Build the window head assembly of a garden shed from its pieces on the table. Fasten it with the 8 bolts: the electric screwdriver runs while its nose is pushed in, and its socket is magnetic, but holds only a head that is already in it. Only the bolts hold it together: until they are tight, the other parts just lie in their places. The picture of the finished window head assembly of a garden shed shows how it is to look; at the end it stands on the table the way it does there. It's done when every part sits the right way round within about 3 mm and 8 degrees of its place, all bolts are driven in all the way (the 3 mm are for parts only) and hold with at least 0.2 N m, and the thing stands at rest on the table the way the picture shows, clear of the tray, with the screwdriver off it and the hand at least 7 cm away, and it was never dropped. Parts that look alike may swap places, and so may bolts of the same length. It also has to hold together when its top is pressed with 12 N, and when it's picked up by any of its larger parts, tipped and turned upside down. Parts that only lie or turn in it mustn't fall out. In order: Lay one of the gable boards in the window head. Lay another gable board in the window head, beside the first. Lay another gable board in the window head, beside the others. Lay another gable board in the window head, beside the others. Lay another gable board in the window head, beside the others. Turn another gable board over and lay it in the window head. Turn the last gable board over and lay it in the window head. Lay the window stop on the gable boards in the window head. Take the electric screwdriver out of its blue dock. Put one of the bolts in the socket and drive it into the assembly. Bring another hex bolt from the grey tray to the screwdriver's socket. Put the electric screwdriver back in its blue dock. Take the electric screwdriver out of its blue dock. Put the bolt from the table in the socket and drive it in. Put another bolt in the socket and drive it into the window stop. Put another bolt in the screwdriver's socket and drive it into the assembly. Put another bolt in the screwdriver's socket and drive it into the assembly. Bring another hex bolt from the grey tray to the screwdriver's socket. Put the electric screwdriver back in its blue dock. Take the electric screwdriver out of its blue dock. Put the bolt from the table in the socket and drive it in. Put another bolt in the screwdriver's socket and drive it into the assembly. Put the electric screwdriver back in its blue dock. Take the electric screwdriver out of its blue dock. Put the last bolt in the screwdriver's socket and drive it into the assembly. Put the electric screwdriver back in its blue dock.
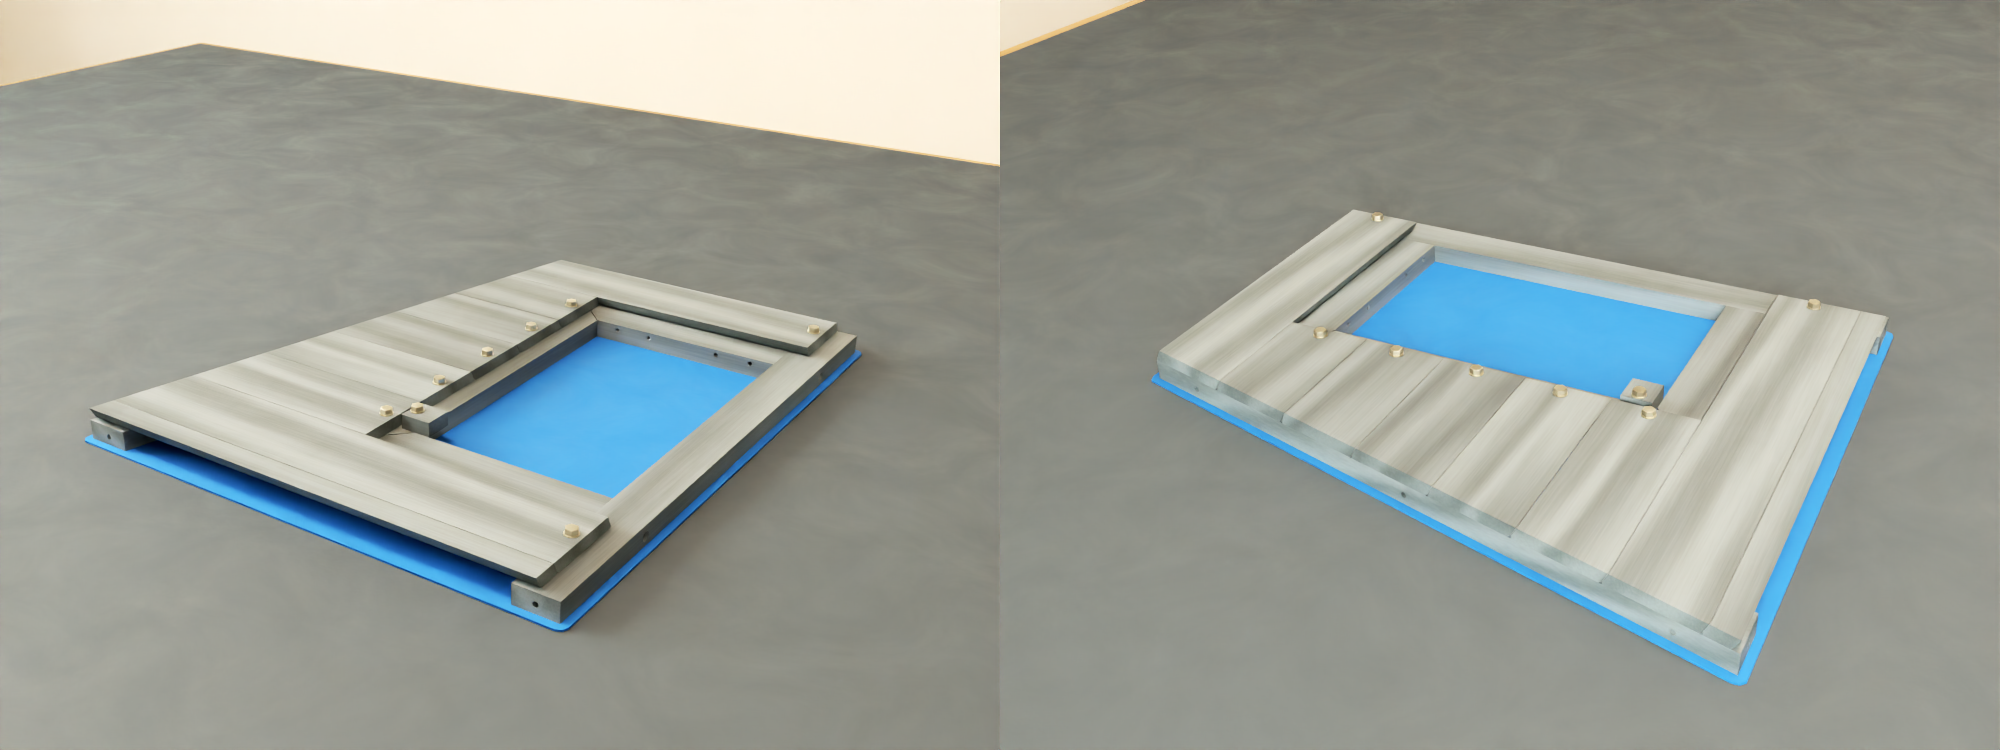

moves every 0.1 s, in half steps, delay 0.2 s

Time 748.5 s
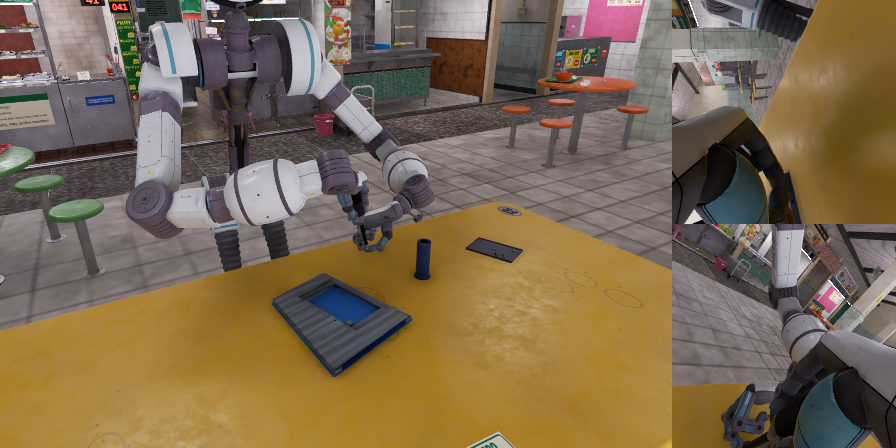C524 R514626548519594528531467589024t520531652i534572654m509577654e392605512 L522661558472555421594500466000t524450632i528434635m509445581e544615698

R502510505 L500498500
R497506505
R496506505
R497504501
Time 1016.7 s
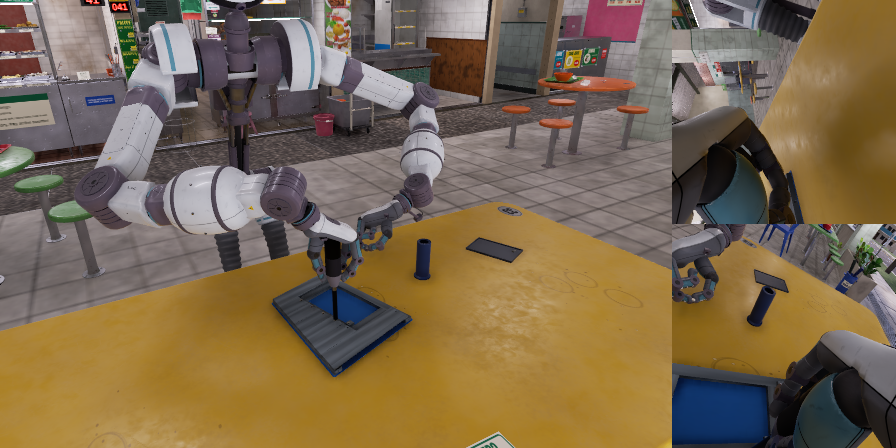C524 R498635485496600504595502533022t521531652i534569653m508577654e370592502 L522660559472555421594500466000t524450633i528434635m509445581e578576688

hold
hold
hold
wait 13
Rt501530490
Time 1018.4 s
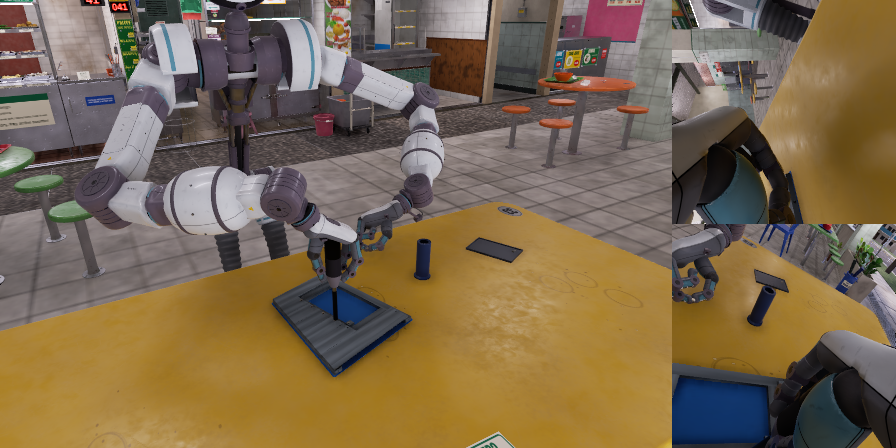C524 R498636485496600504595502533022t521531652i533569653m508577654e369592502 L522661559472555421594500466000t524450633i528434635m509445581e578576688

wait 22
R500494500
R500490500
R499480502
R500464504498498499500m500480490
R502452514494492495500
R503450530486486487500
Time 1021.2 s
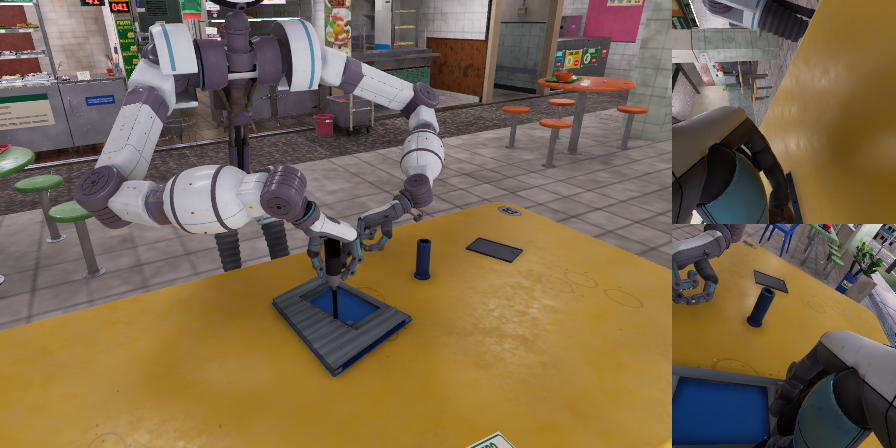C524 R498633485496600504594502533022t521531652i533569653m508577654e369591502 L522661559472555421594500466000t524450633i528434635m509445581e578577688

R502456547483480481500i499493498
R505460560483476481500
R510460569485474484500
R513464577487474485500
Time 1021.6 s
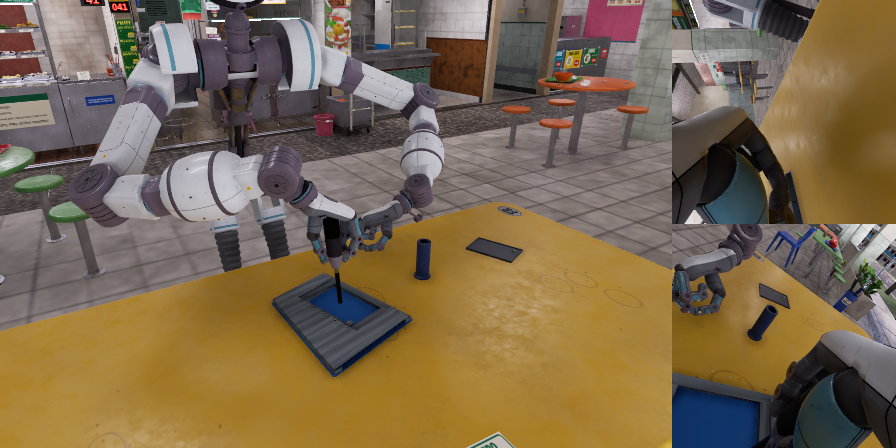C524 R499623492507600493590497544022t521531652i534569653m509577654e365591502 L522661559472555421594500466000t524450633i528434635m509445581e578577688

R515466580490472489500e505500498
R514470582494470493500
R517472581500470496500
R520478580507468499500
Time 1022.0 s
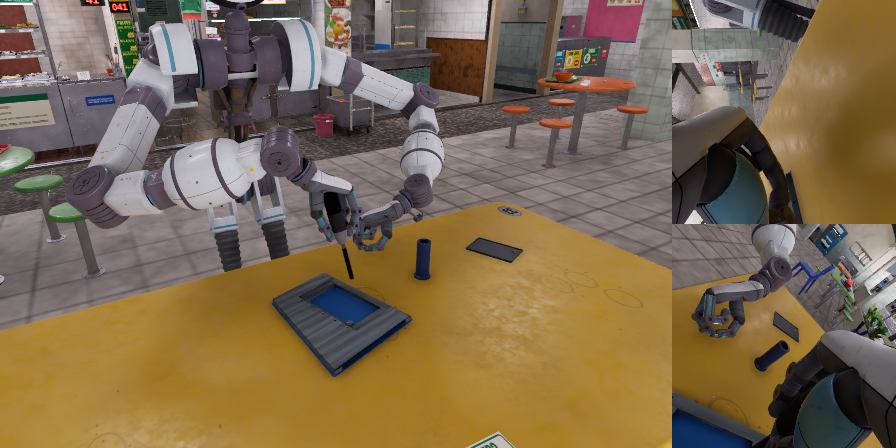C524 R502616508519597486578493562022t521531652i534569654m509577654e366591502 L522661559472555421594500466000t524450633i528434635m509445581e578577688

R521480576511468501500
R519484567514468502500
R518488560518470504500
R515492552522470506500
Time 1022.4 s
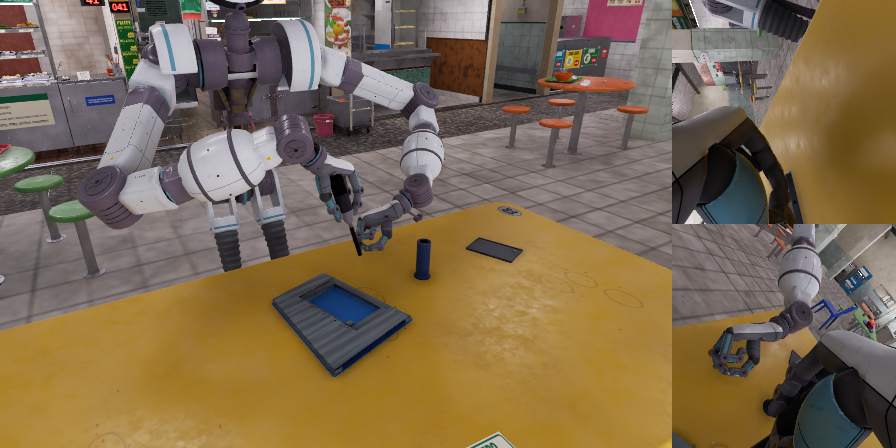C524 R506611526523597496562489578022t521531652i534569654m509577654e375592502 L522661559472555421594500466000t524450633i528434635m509445581e578577688

R514498546523472507500
R513502537524474505500
R514510531522474504500
R515520529522476504500
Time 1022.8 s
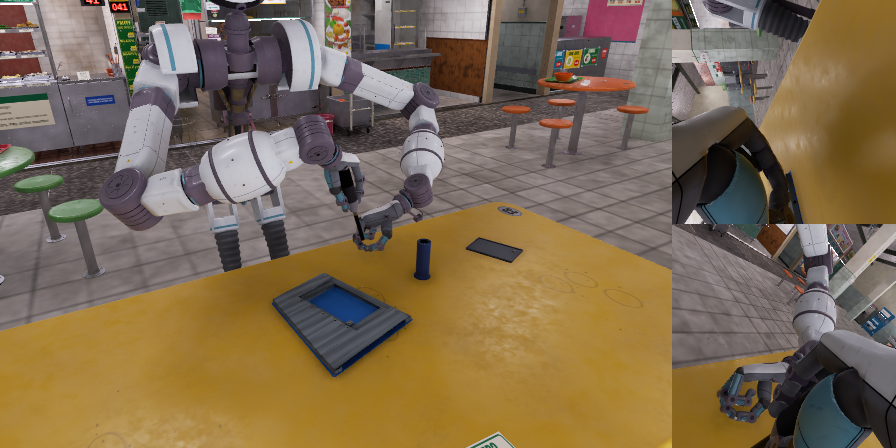C524 R509611538518597515544478587022t521531652i534569654m509577654e386595504 L522661559472555421594500466000t524450633i528434635m509445581e578577688

R513526524518482504500
R509528518e520512509
R506522512502498501500
R502514505
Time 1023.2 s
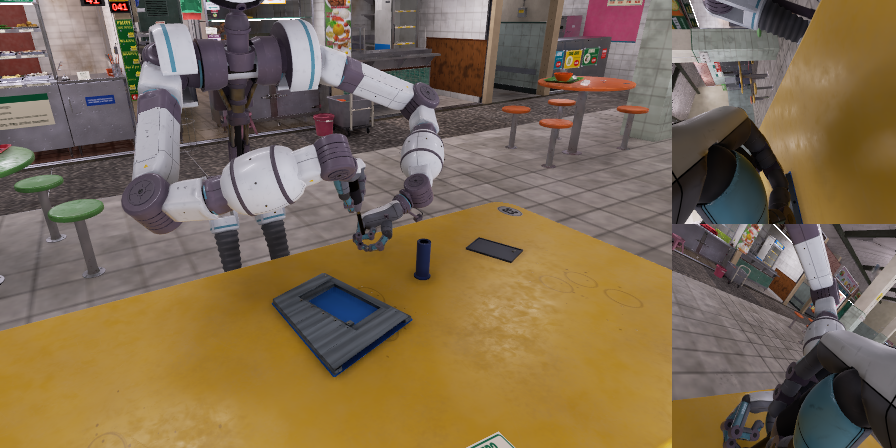C524 R512615544513594532531466589022t521531652i534569654m509577654e394599508 L522661559472555421594500466000t524450633i528434635m509445581e578576688

R501506503m498479490
Ri498494498
hold
Rm500480490
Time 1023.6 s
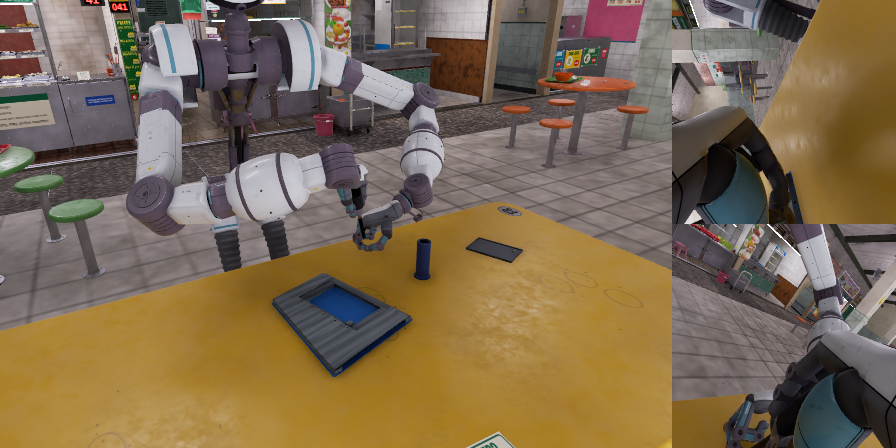C524 R513618546512594532531465589022t521531652i534569654m508577654e394601508 L522660559472555421594500466000t524450633i528434635m509445581e578576688

Ri499493497
hold
hold
Ri498494498
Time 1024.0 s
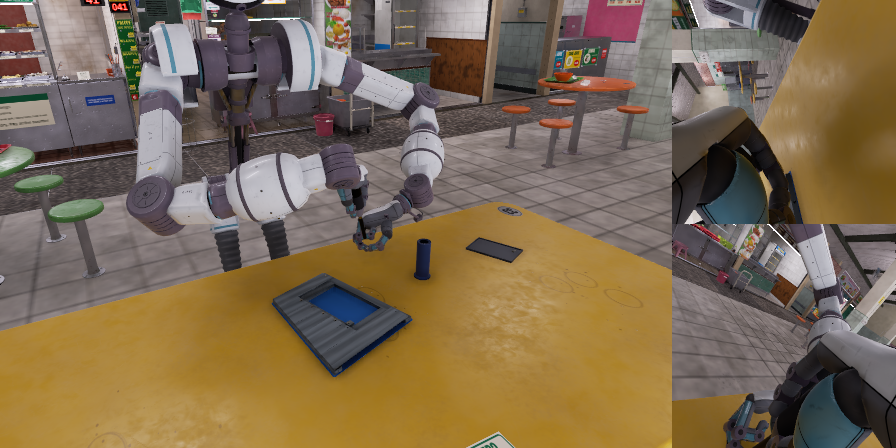C524 R513618546512594532531465589021t521531652i534569653m507577654e394600508 L522661559472555421594500466000t524450633i528434635m509445581e578577688

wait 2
R500502500
R501510503i499493497
R502518505
R505524509
R506526510
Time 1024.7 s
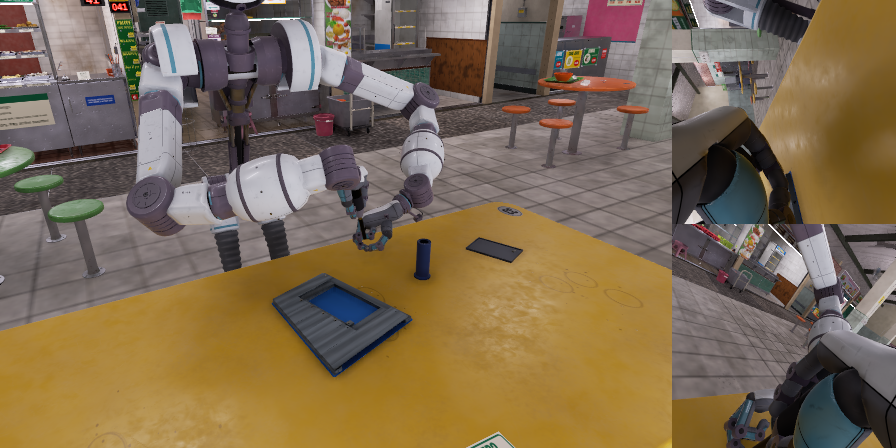C524 R513620546512594532531466589021t521531652i534569653m507577654e394602509 L522661559472555421594500466000t524450633i528434635m509445581e578577688

R506526510i498494498
R505520509
R503514508
R499508506i499493497 L500498500
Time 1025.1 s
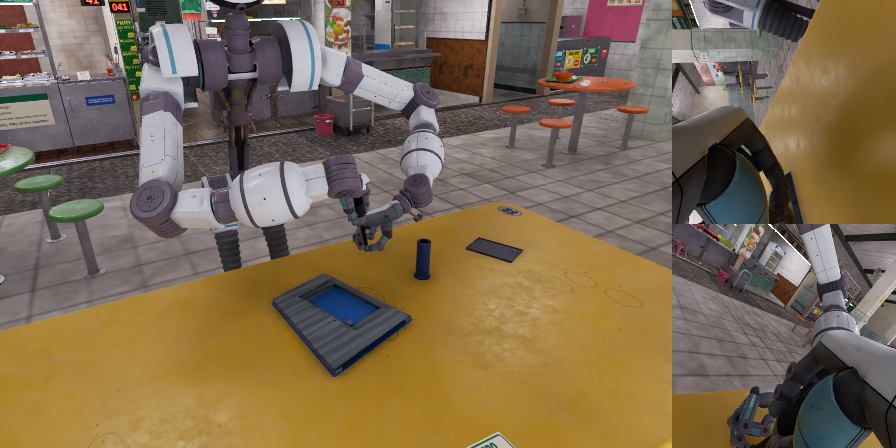C524 R514626548512594532531465589022t521531652i534569653m507577654e395604511 L522661559472555421594500466000t524450633i528434635m509445581e578577688

R496506505t501530491
R496504503
R498502499i498494498
R502502496
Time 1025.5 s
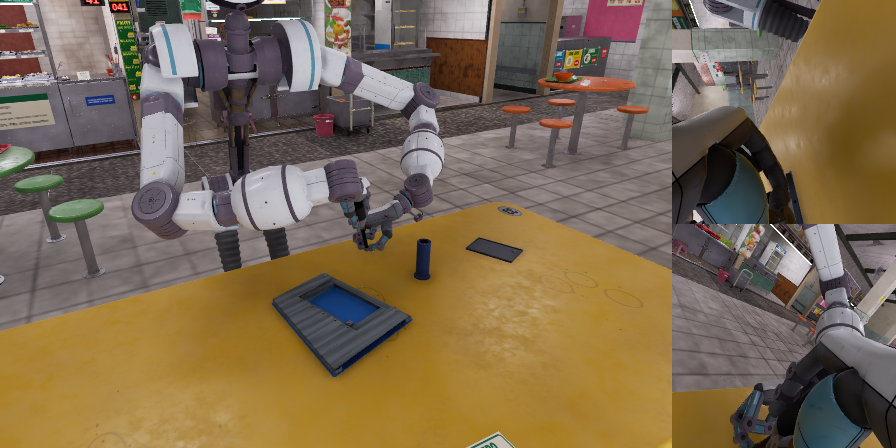C524 R514629549512594532531466589021t521531652i534569653m507577654e394605512 L522660559472555421594500466000t525450633i528434635m509445581e578576688

R505502498 L500500500
R506500501i499493497
R504498500
R502496501
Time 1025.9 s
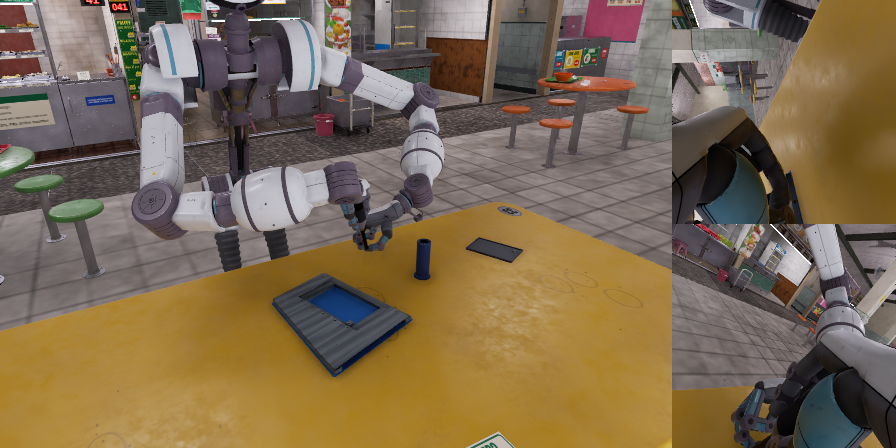C524 R515629549512594532531465589022t521531652i533569654m507577654e395605512 L522661559472555421594500466000t525450633i528433635m509445581e578577688

R501496503
Ri498494498
R498498504e497494496
R496498503
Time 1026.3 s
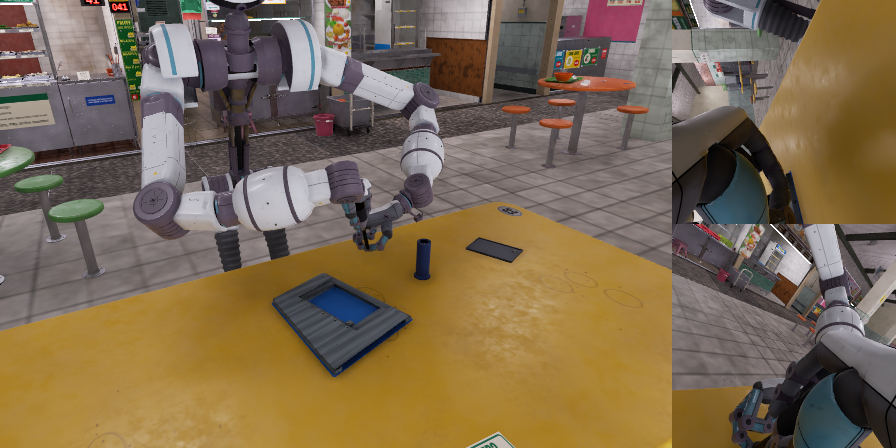C524 R515629549512594532531466589021t521531652i534569653m507577654e396605512 L522660559472555421594500466000t525450633i528433635m509445581e578576688

hold
R496498500
R496498500 L500498500
hold
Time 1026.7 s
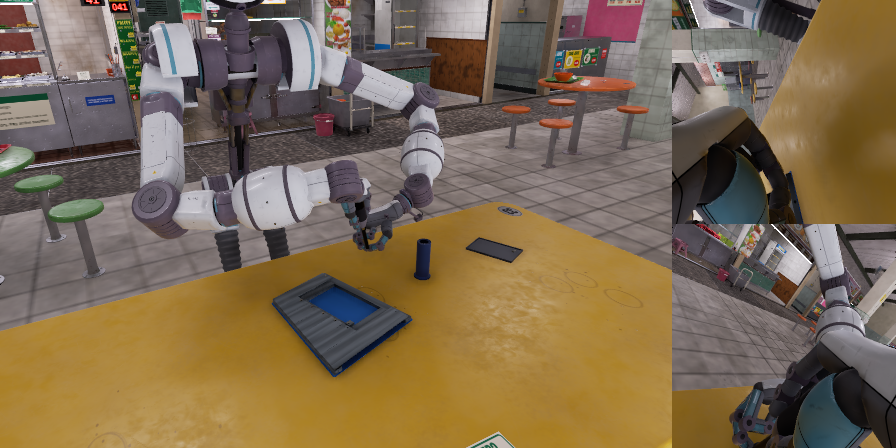C524 R515629549513594532531466589022t521531652i534569653m507577654e395605512 L522661559472555421594500466000t525450633i528433635m509445581e578577688

R498500499
R501500498
R502500496
R504498497
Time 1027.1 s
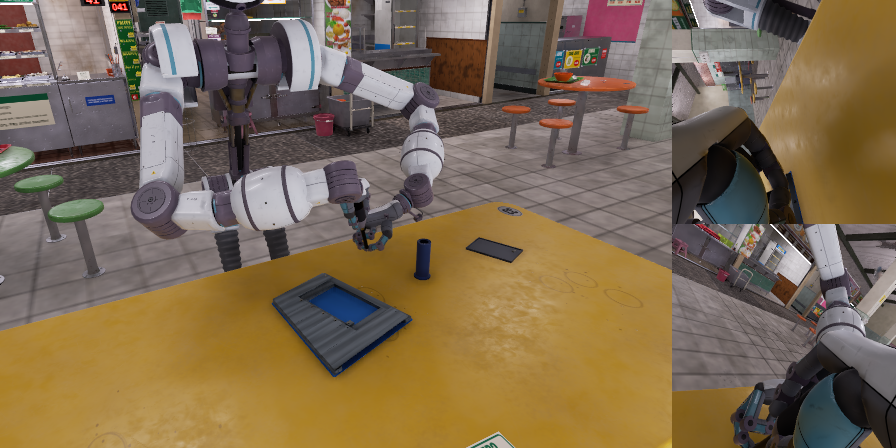C524 R514629549513594532531465589021t521532652i534570653m507577654e394605512 L522660559472555421594500466000t525450633i528433635m509445581e578576688

R503498499t500529491
hold
hold
R499498502
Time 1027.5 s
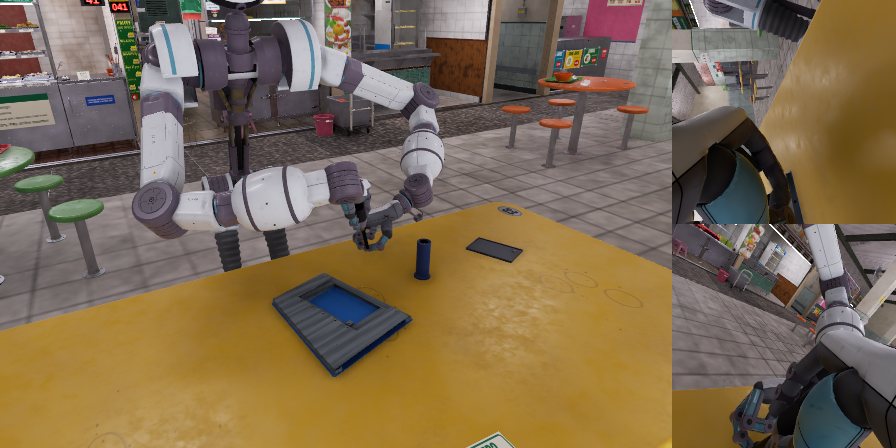C524 R515629549513594532531465589022t521532652i534570654m507577654e395605512 L522660559472555421594500466000t525450633i528433635m509445581e578576688

Ri499493497
hold
R497498501 Li500502499
hold
Ri498494498
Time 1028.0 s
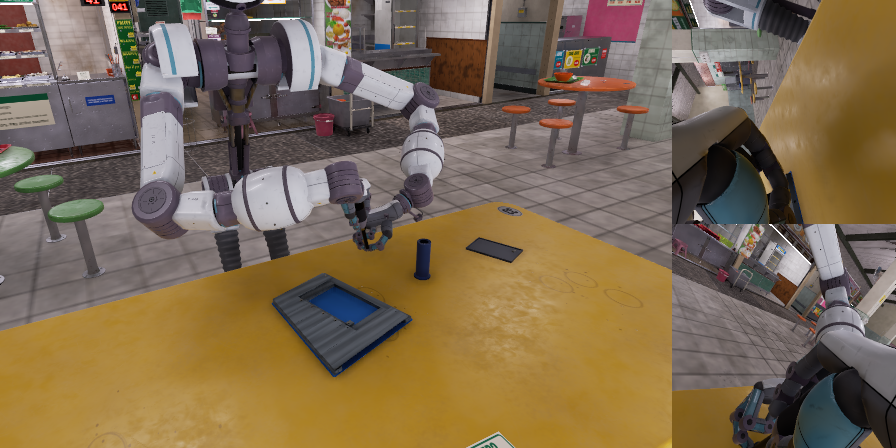C524 R515629549513594532531465589021t521531652i534569653m507577654e395605512 L522660559472555421594500466000t525450633i528433635m509445581e578576688

hold
hold
hold
Ri499493498
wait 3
R502500501
R502500501502510505500
R502498501505524509500
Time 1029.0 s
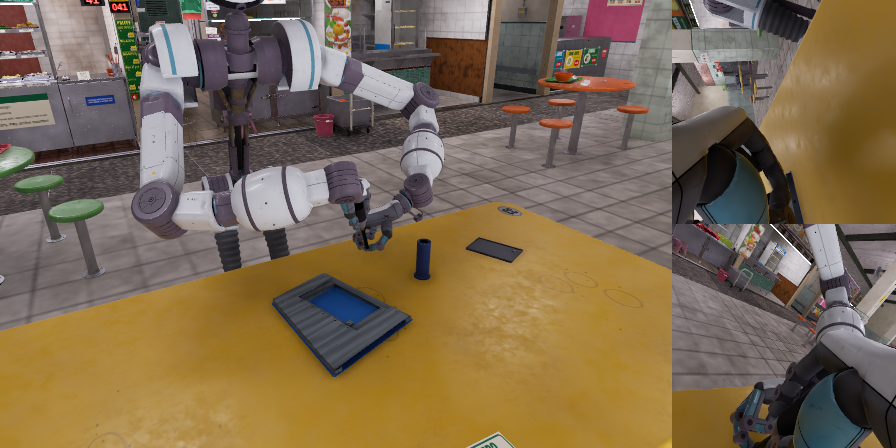C524 R515629549513594532531465589021t521531652i534569654m507577654e395605512 L522660559472555421594500466000t525450633i528433635m509445581e578576688

R502498501506534512500i498494497
R502498501506536512500 Lt500497499
R502498501506534512500
R502498501506534512500
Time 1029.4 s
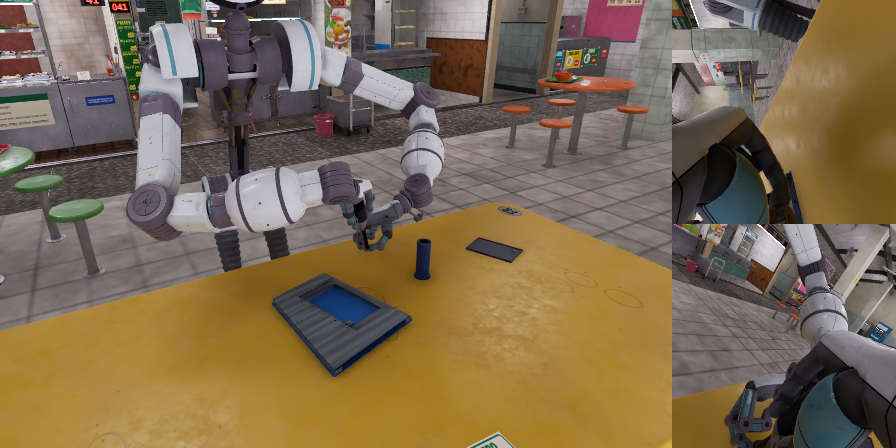C524 R515629549512594533552466578021t521531652i534569653m507577654e389607513 L522660559472555421594500466000t525450633i528433635m509445581e578576688

R502498501506534510500e467502500 L500502500i501503498
R502498501506534510500
R502498501506534512500
R500496500506534512500
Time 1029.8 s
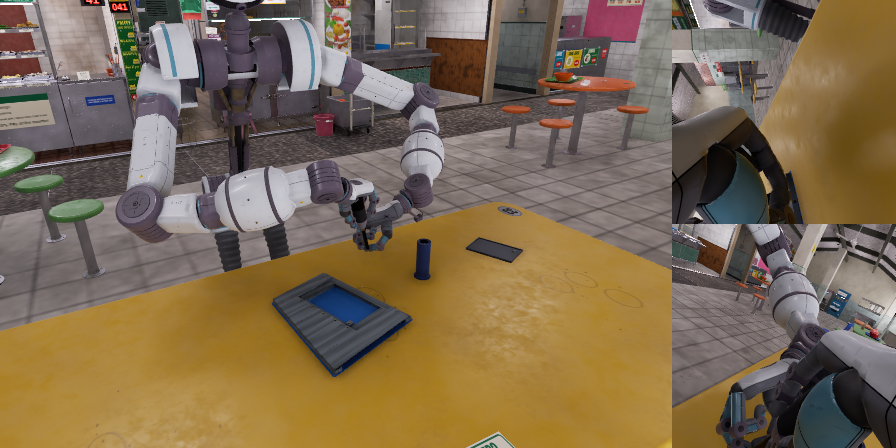C524 R516629550512593535573468560021t521531652i533569653m507577654e383607513 L522661559472555421594500466000t525449633i528433635m509445581e578577688

R500496500506534510500
R500498500506534510500
R500498500506534510500
R500498500506534512500
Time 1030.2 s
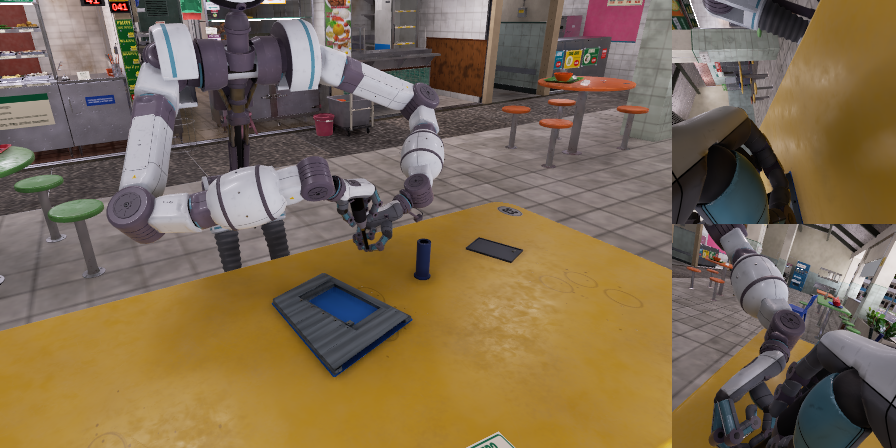C524 R516629550512592537589473538021t521531652i533569653m507577654e377608513 L522661559472555421594500466000t525449633i528433635m509445581e578577688

R501498498506534512500
R503498499506536512500
R503498499506534512500
R501498498506534512500e493508506
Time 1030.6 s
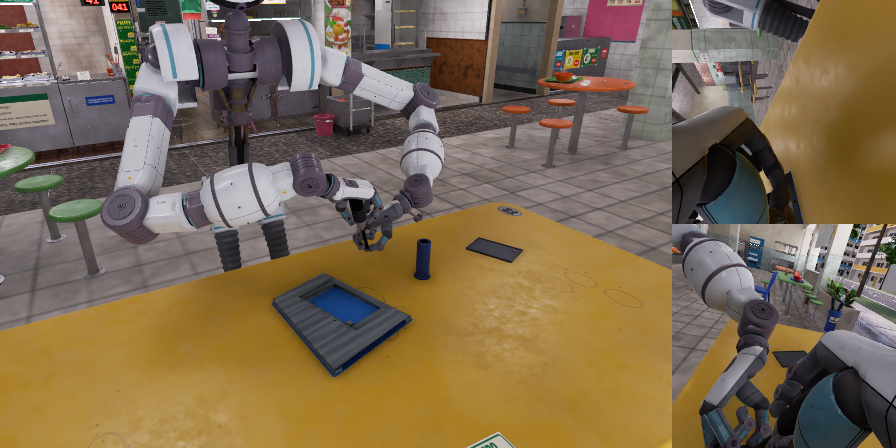C524 R517629550514591538597480512021t521531652i533569653m507577654e374610515 L522661559472555421594500466000t525449633i528433635m509445581e578577688

R500498500505528509500t500530491
R502500501501520507500
R502498501497504501500
R500500500496486494500
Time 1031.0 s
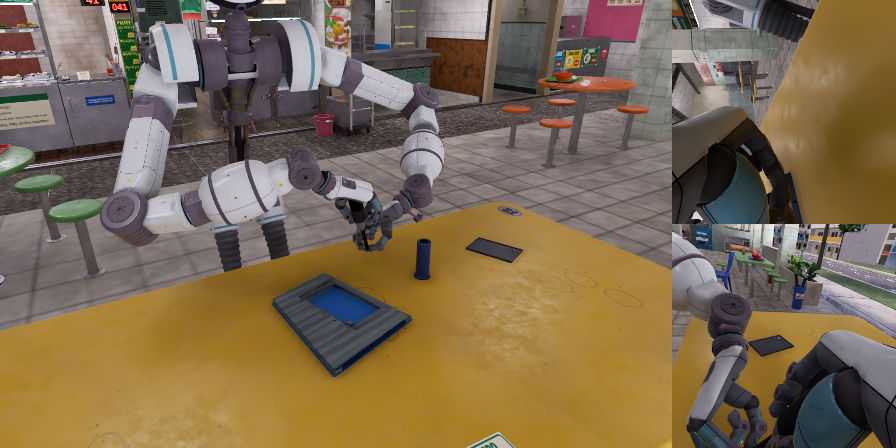C524 R517629549515591539599488491021t520531652i533569653m507577654e373612516 L522661559472555421594500466000t525449633i528433635m509445581e578577688

R500500500496484494500
hold
hold
hold
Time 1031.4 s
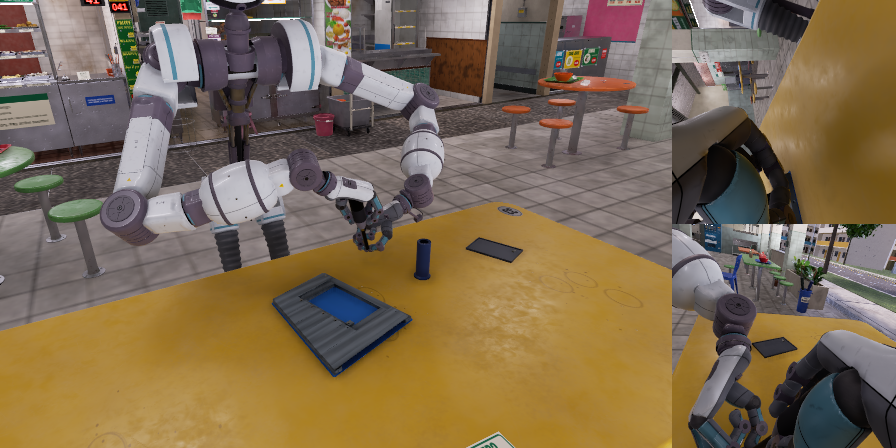C524 R517629550514591538599485499021t520531652i533569653m507577654e373610515 L522661558472555421594500466000t525449633i528433635m509445581e578577688

hold
R500498500
R499496497
R499490497
R497486496t499530490m500479489
R497482496
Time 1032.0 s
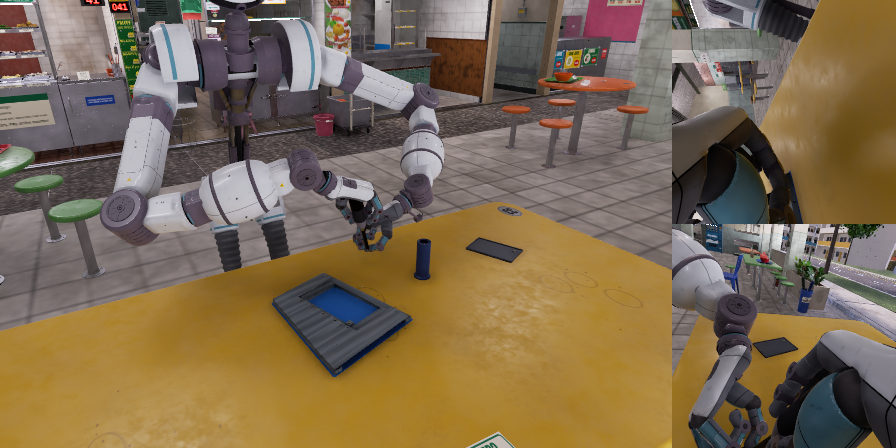C524 R517628549514591538599485499021t520532652i533569653m507577655e373610515 L522661558472555421594500466000t525449633i528433635m509445581e578577688

R496480494
R496480494
R495484496
R497490496
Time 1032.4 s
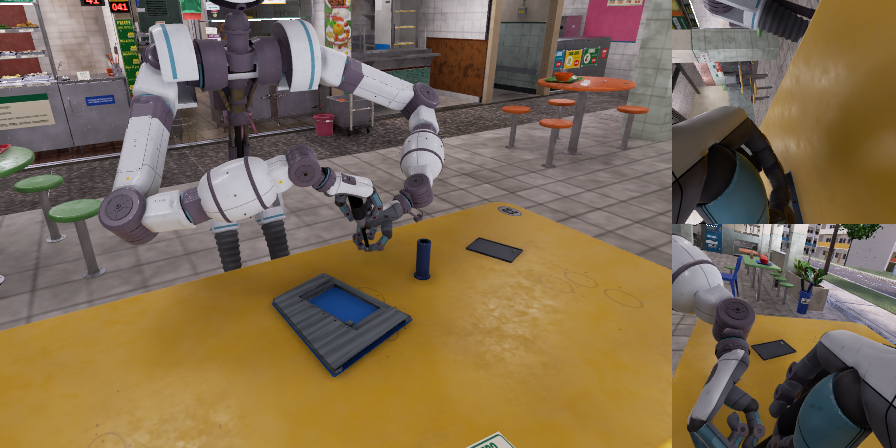C524 R516625548515591538599485499021t520532652i533569653m506577654e373609514 L522661559472555421594500466000t525449633i528433635m509445581e578577688

hold
Rm501479489
R500498500
hold
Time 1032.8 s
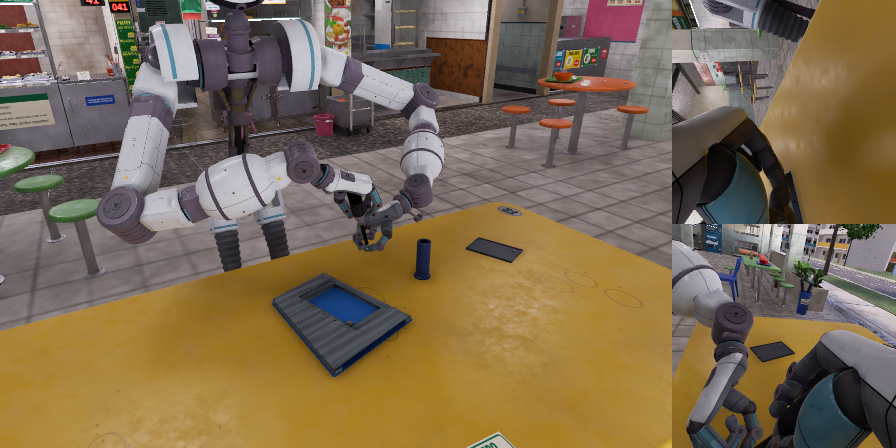C524 R516624548515591538599485499021t520532652i533569653m506577654e373608513 L522661559472555421594500466000t525449633i528433635m509445581e578577688

hold
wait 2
R500498500500498500500
R498496499498494499500t500529490
R498494499497490496500
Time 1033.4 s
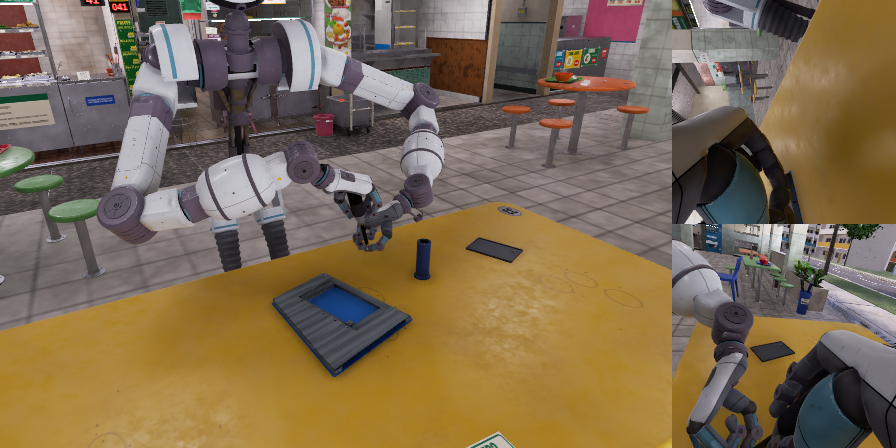C524 R516624548515591538599485499021t520532652i533569653m507578655e373608513 L522661559472555421594500466000t525449633i528433635m509445581e578577688

R498494499496482494500
R499494497495476491500
R499492497494470490500
R496492498494468490500
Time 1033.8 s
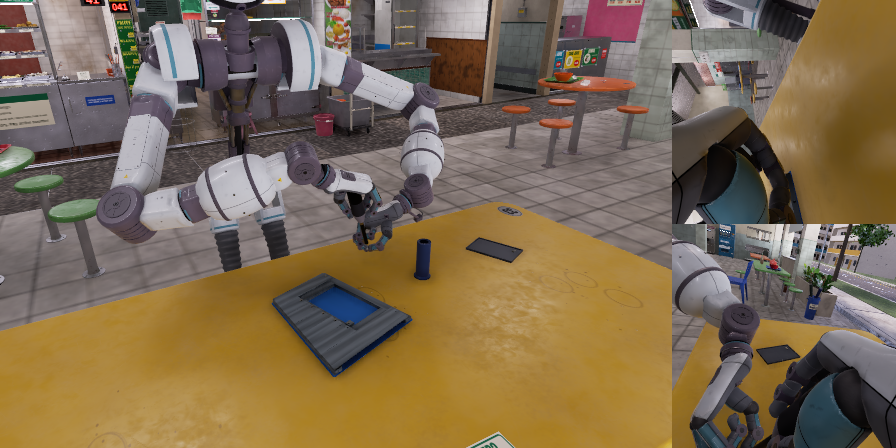C524 R516623548514592538598481509021t520532652i533569653m507578654e373607512 L522661559472555421594500466000t525449633i528433635m509445581e578577688

R496492498494466488500
R497492496494466488500
R496492498492468489500t501529491e519488491
R496492498492468489500
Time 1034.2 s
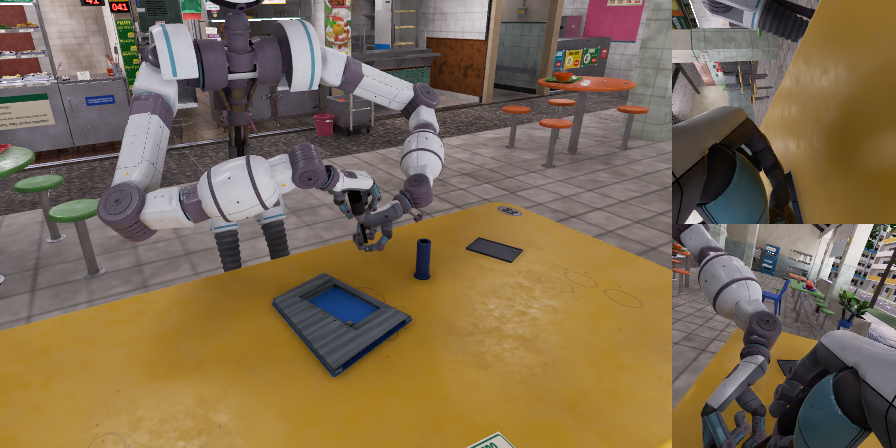C524 R515622547513592537590474534021t520532652i533569653m507578654e376605510 L522661559472555421594500466000t525449633i528433635m509445581e578577688

R496492498494466490500
R496492498494466490500
R498492499494468490500
R496492498494468490500m500478489
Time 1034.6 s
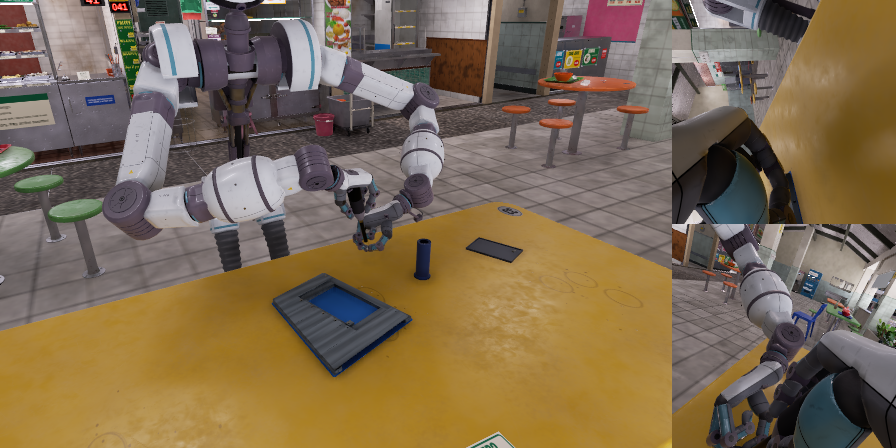C524 R514621547512593534575469559021t520532652i533569653m507578654e381603509 L522661559472555421594500466000t525449633i528433635m509445581e578577688

R496492498494466490500
R498490499492466489500e530486492
R499492497492466489500
R497492496494468490500i499494498
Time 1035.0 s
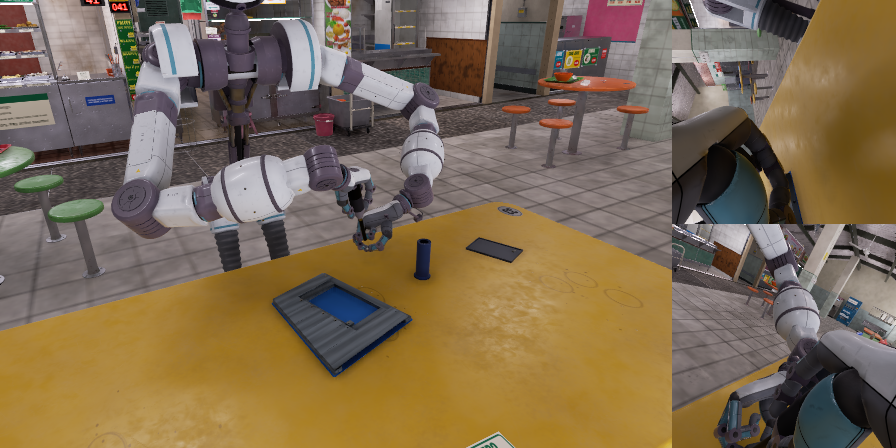C524 R513619546512594532555466577021t520532652i533569653m508578655e387602508 L522661559472555421594500466000t525449633i528433635m509445581e578577688

R496494498495472491500
R496496498494478493500
R498496499495486496500
R498496499498492499500
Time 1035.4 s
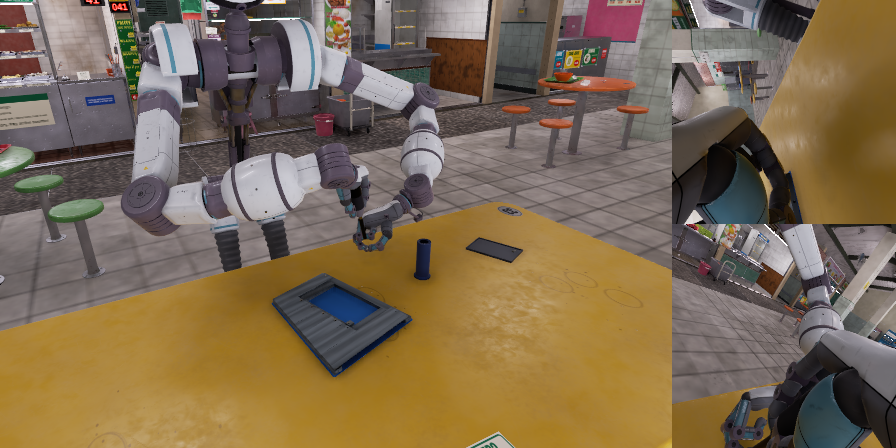C524 R513619546513594531536466587021t520532652i534569653m508578655e393600508 L522661559472555421594500466000t525449633i528433635m509445581e578577688

hold
hold
hold
hold
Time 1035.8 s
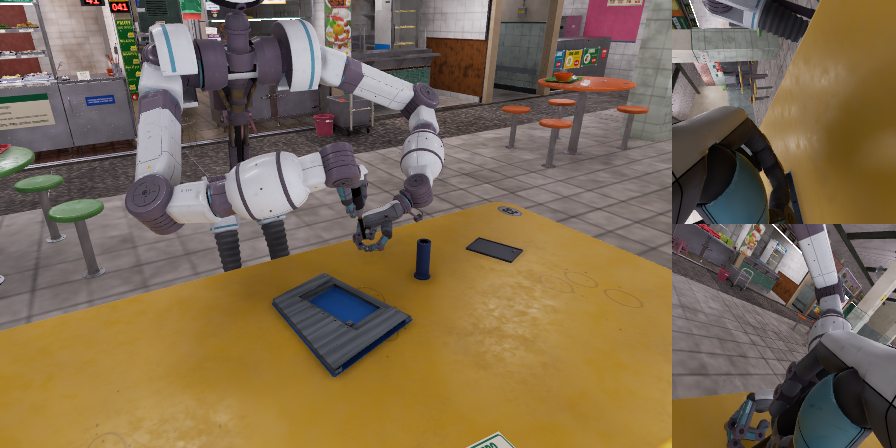C524 R513618546512594531531467589021t520532652i534569653m508578655e394599508 L522661559472555421594500466000t525449633i528433635m509445581e578577688

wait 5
R502502501
R503512504
R504520506
R505524509
R505524509498500499500e500506504
